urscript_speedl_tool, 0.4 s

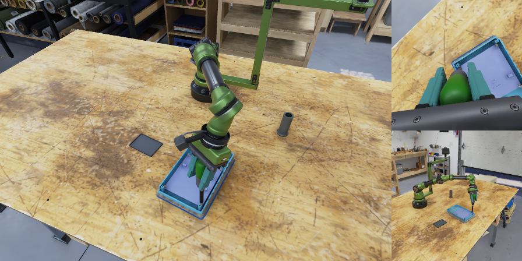R -1 531 344, -27 94 -21, -63 -1 78, 37. Camera 1481, -1 72 70, 100 2 0

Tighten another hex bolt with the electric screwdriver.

speedl(in_tool([-0.005, -0.003, 0.022, 0.00, 0.00, 0.00]), a=5)
rq_move(180)
